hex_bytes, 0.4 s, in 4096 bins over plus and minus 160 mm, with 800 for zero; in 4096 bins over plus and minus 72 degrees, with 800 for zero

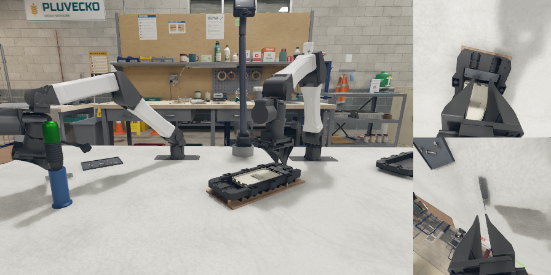R -517 253 696, -49 81 32, 37 52 -77, 15. L 252 246 723, 0 100 0, 56 0 -83, 30. Camera 312, 0 22 98, 100 0 0

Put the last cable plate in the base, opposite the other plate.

82485485C7FB8027FCCE67C880A6E67FF7FB800986
